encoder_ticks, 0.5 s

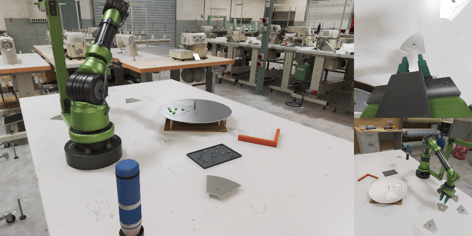R joints -39 41 42 92 -50 70 -117, 169 430 80, 0 -1 -100, -13 99 -1, 28. Camera -172 -743 401, 51 79 -35, 84 -54 1
1600,2511,2525,3097,1482,2840,722,28

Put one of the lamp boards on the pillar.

1579,2540,2518,3094,1469,2816,733,28
